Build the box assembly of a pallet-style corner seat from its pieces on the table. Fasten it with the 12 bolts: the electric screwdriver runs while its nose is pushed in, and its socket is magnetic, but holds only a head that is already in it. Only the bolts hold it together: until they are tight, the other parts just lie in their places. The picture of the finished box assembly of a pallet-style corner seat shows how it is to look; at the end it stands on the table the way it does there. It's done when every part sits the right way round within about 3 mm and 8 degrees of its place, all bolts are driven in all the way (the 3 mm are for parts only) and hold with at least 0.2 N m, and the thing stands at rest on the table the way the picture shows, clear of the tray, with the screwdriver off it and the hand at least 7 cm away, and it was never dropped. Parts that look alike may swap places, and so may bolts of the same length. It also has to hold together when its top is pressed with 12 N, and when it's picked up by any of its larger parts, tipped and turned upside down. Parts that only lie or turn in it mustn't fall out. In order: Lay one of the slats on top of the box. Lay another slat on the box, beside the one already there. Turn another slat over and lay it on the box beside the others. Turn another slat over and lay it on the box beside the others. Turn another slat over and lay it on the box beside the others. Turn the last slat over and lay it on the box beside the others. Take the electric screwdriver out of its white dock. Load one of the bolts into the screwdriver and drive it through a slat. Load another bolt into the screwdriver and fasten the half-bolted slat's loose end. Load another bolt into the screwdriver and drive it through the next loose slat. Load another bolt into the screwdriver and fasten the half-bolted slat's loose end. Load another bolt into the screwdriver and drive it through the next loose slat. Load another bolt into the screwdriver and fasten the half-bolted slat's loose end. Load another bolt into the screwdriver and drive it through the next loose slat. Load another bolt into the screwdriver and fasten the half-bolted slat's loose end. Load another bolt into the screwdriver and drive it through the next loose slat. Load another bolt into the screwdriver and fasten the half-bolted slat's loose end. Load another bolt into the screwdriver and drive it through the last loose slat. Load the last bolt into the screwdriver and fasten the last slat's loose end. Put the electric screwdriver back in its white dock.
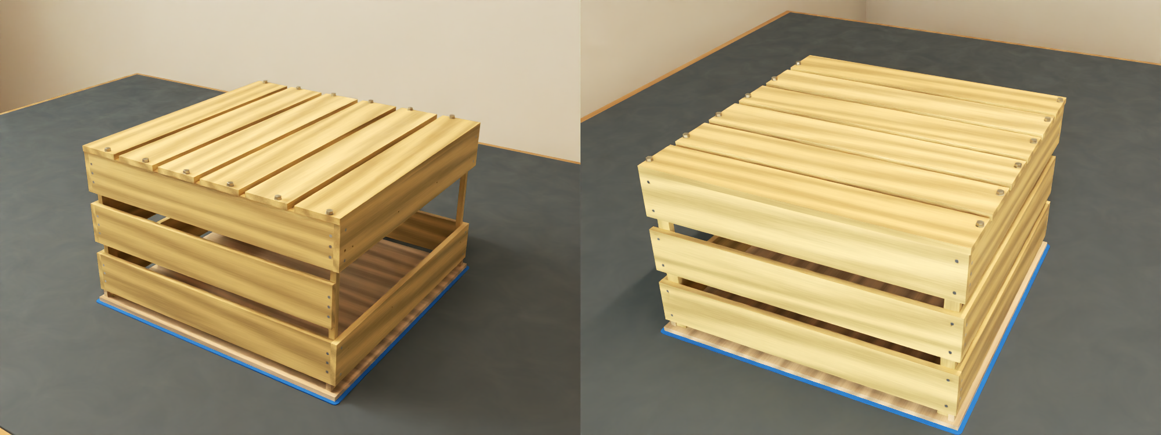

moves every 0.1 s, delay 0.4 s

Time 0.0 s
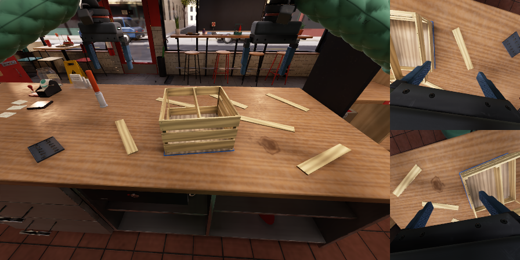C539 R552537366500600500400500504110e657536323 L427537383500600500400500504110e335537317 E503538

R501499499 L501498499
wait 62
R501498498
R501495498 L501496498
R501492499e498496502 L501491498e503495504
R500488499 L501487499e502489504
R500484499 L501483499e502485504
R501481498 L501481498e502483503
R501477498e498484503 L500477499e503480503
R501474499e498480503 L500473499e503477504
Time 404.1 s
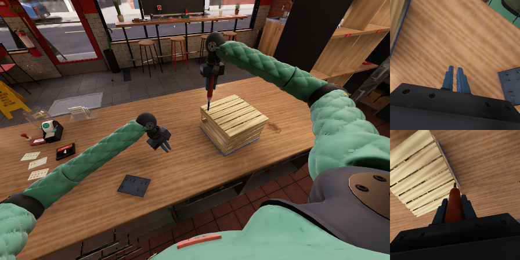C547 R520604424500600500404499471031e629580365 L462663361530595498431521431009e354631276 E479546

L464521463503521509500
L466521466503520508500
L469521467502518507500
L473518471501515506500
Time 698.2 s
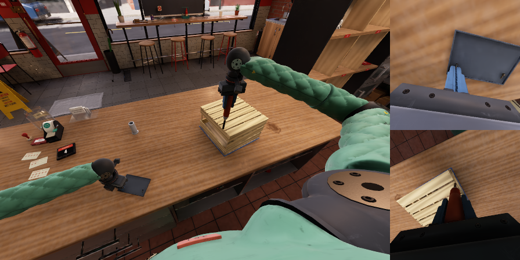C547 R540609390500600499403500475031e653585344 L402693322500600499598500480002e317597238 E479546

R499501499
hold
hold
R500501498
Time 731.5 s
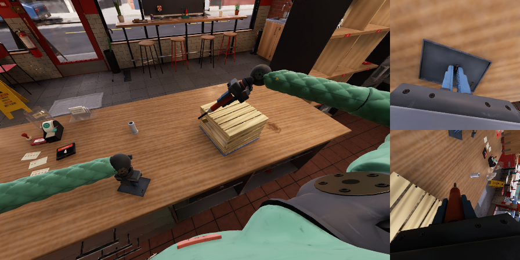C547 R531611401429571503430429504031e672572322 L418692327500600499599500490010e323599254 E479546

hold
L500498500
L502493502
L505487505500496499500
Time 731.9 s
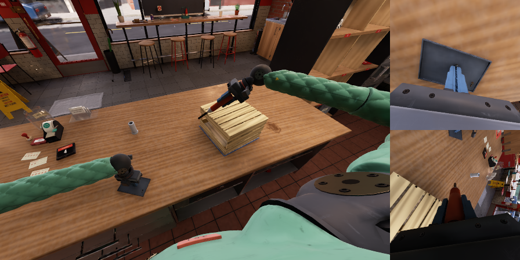C547 R531611401429571503430429504031e672572322 L418692327500600499599500490001e323600254 E479546

L510481510500489498500
L515478515500480498500
L520477519499471497500
L522480521498464495500
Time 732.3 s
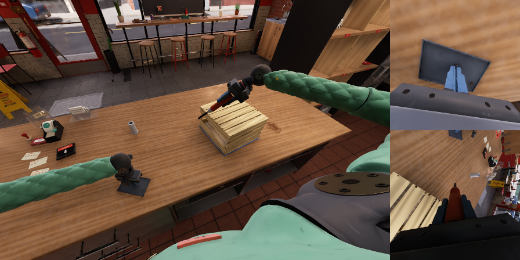C547 R531611401429571503430429504031e672572322 L419691328500600499599500490002e323599255 E479546

L523482522497458495500
L523484521496456495500
L523485521495454494500
L522486521494455494500e516515517
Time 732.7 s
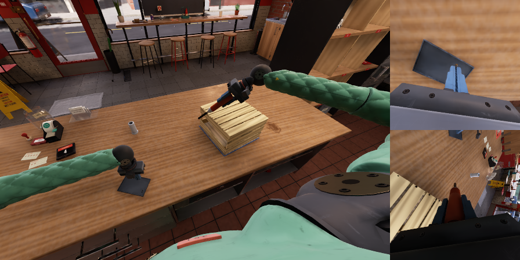C547 R531611401429571503430429504031e672572322 L425683334503600499598497517002e325601260 E479546

L523486521494456495500
L524486522493455495500
L523487522491456495500
L522486522490456495500
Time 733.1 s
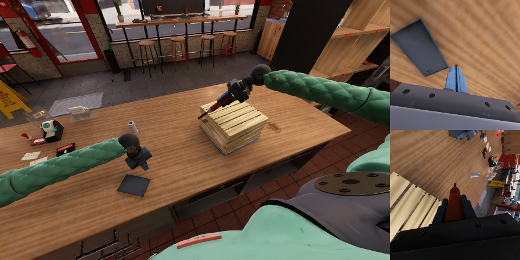C547 R531611400429571503430429504031e671572322 L435677343512599498567493574002e331608265 E479546

L523486521489456495500
L524486521489456495500
L524486522488457495500e524513520
L524487522486457495500
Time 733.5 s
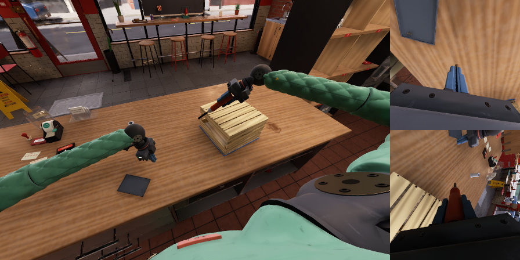C547 R531611400429571503430429504031e671572322 L445671353521598497507501600002e338614272 E479546

L523486522486457496500
L524486522484456496500
L523487522484458495500
L523487522483458495500
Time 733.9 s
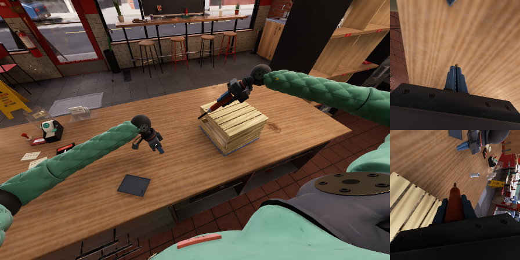C547 R531611400429571503430429504031e671572322 L456665363530595497446520582002e347621279 E479546

L523487522482458496500e528510519
L524486521481458496500
L525487521480458495500
L524487521479459495500
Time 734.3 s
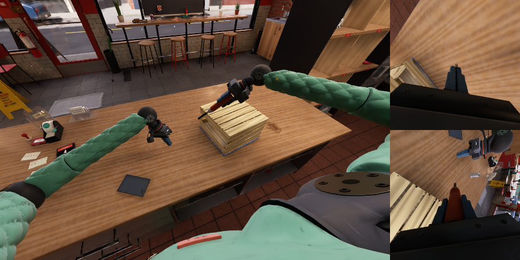C547 R531611400429571503430429504031e671572322 L466660373538592497412537528002e357627286 E479546

L524487522478460496500
L525486522478461496500e532505520
L525486520477462496500
L524486519478465496500
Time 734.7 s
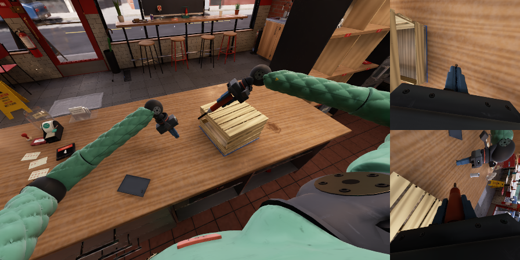C547 R531611400429571503430429504031e671572322 L476655383546589497418541461002e368631292 E479546

L522488517482471497500
L521489515486478498500
L516491511491486498500
L511493507495492499500
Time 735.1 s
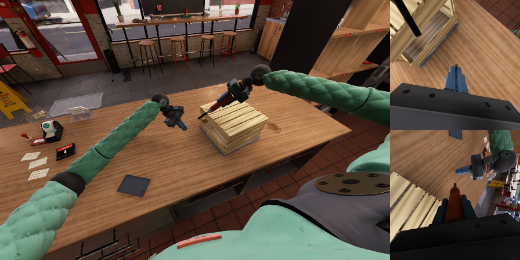C547 R531611400429571503430429504031e671572322 L487650394553584496458522412002e380634299 E479546

L508495503
L504496501500499500500
hold
hold
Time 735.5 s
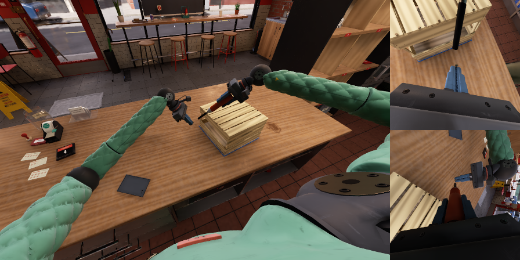C547 R530611400429571503430429504031e671572321 L495646401558582496490502400002e389635304 E479546

hold
hold
hold
hold
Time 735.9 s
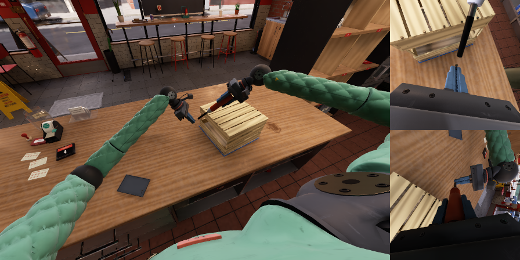C547 R530611400429571503430429504031e671572322 L497645402558581496494500400002e392635306 E479546

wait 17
L501498499
L503495498
L504492498
L505491498
L505492499
L504493499
L503494499
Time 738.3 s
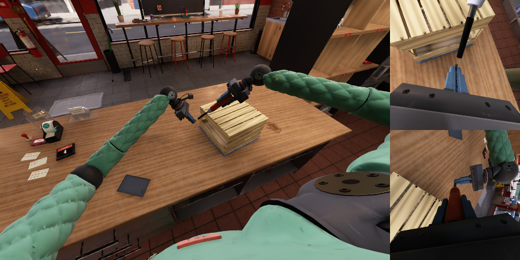C547 R530611400429571503430429504031e671572322 L498645402558581496494500400002e392635306 E479546

L502495498
L502495498
L503495498
L504494498
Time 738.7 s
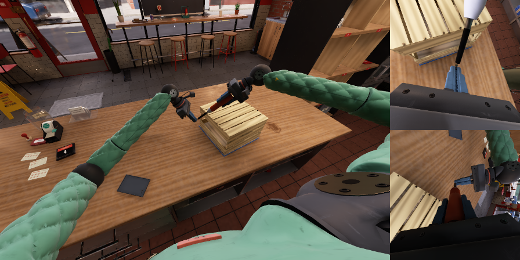C547 R530611400429571503430429504031e671572322 L500642402558581496494500400002e393634308 E479546

L505493498
L505493498
L504494497
hold
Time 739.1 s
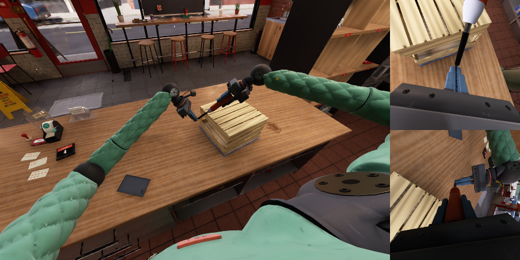C547 R531611400429571503429429504031e671571321 L501641402558582496494500400002e394633308 E479546

L501494498
R497501498
R498500498 L502496499
hold
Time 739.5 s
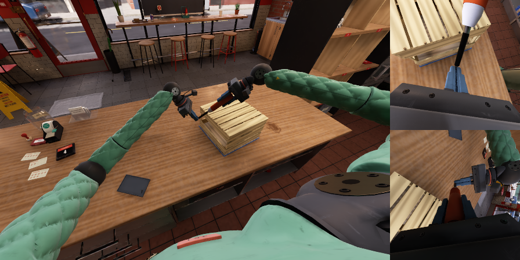C547 R531610400429570502430429504031e671571321 L502640402557582496494500400002e394633309 E479546

L502497499
L502497499
R498500498500500500500 L502497498
L501497497
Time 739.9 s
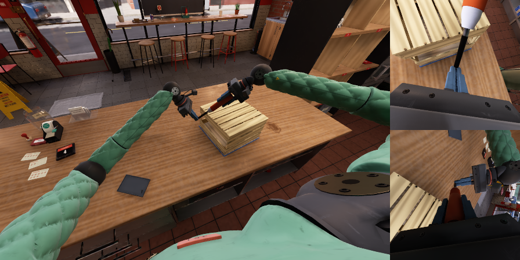C547 R531610400429570502430429504031e671571321 L502639402557582496494500400001e395633309 E479546

L499498497
L498499498
L498499499
R498499499 L498499499
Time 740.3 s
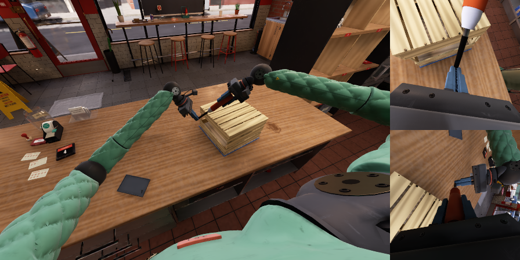C547 R531610400429571503429429504031e671571321 L503639402557582496494500400002e395633309 E479546

hold
hold
hold
hold
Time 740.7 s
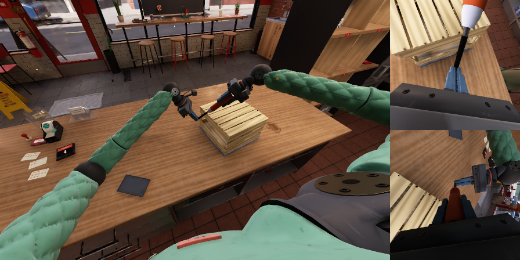C547 R531611400429571503429429504031e671571321 L502640402558582496494500400002e394633309 E479546

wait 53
L500499498500500500515
hold
hold
hold
hold
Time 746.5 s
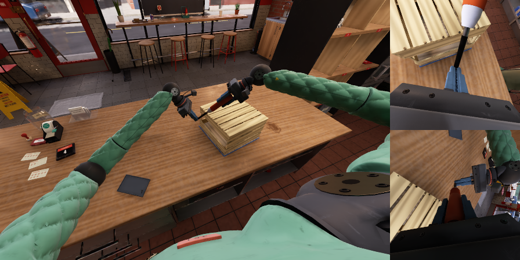C547 R531611400429571503429429504031e671572321 L502640402558581496494500400002e394633309 E479546

hold
R500497498
R501495498 L497500499
R504494498 L495502497
R508492499 L492504494501501500500e496500498
R514490501501500499500 L489506490503504500500
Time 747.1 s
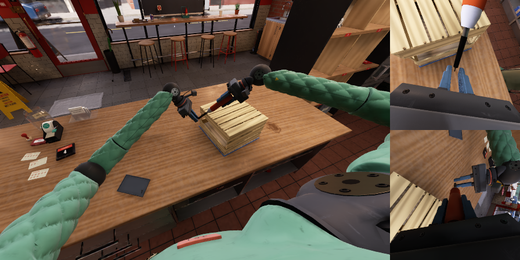C547 R530611400429571503429429504031e671572322 L502640402558581496494500400017e394633309 E479546

R523489503501499496500 L484508485507509501500
R532489505500499493500 L480510480511516501500
R540489509500499489500 L478511476516524502500
R545490511500499486500 L478511475520530503500
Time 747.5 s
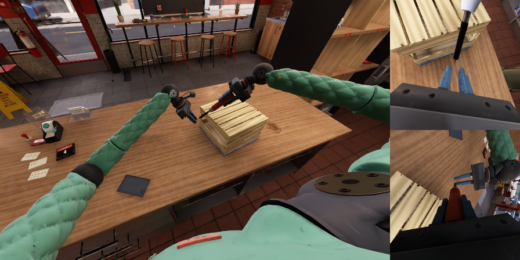C547 R533609400429571503429429504031e672569320 L500642400558582496492501400017e392634307 E479546

R549491513500499484500 L478511473522535504500
R551492513500499483500 L478511473522537504500
R553491513500498482500 L478511473523539505500e474490490
R552492513500498481500 L478510474522539505500
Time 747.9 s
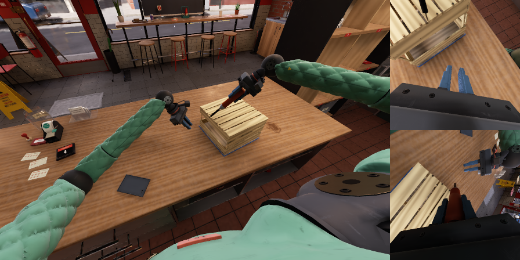C547 R548605404439579502421439502031e675562316 L492647392555584497465519408017e384636301 E479546

R552492513500498481500 L477510474520540504500
R551492513500498482500 L478511474519540504494
R551493513500498483500 L478511474519541504500
R548495511499499484500 L479511473518541505500
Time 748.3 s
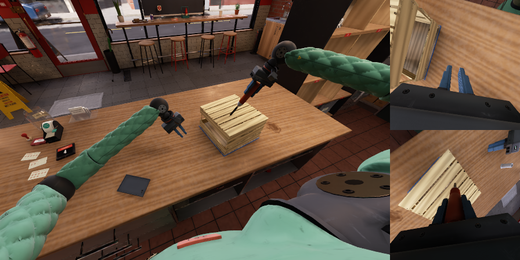C547 R570603410462592501408462500030e676557314 L483652381547588498422540451017e371633294 E479546

R541496509499499487500 L479510473517540505500
R534497507500499490500 L478510473516542505500e479485490
R524498505500499494500 L478511474515542505500
R516499503500500497500 L478511474514541505500
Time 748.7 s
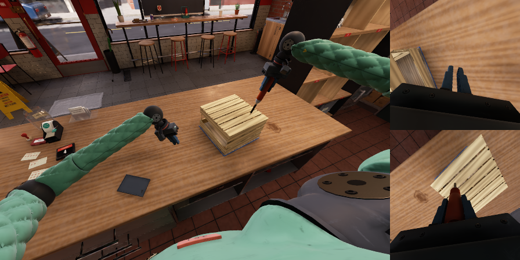C547 R592601416486599500401486497031e676557315 L473657370540592498410540515011e360629288 E479546

R509500501 L478511474513542504500
R505499500 L478510474512542505500
R502498499500500499500 L478511473511543505500
L480511473510543505500e484483492
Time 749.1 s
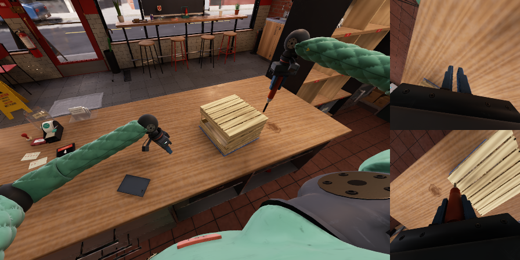C547 R606601420499600499400499496031e676556314 L464663358531595498436523573011e350623282 E479546

L479511474510543505500
L478512474509544505500
L479512474508544505500
L479511474507543505500
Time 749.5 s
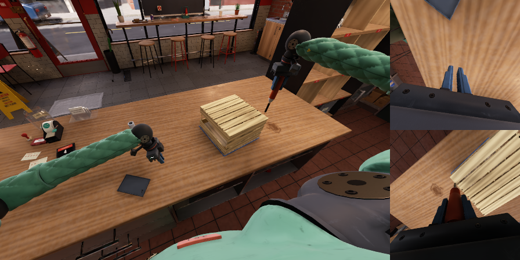C547 R608602421500600499400500497031e676556314 L455668347523597498491504600011e341617275 E479546

L478512474506544505500
L479513474505544506500
L479514474504544506500
L480513474503542505500e490483495
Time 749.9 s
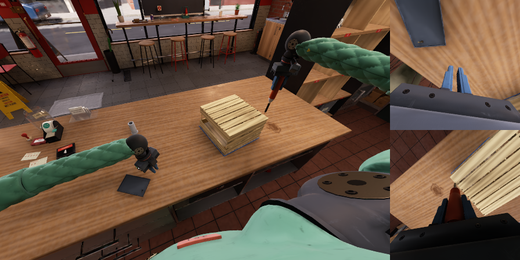C547 R608602421500600499400500497031e676556314 L447673338516599498547494588011e334610270 E479546

L480513476502537505500
L482513479501530504500
L485513482500521503500
L489510487500513502500
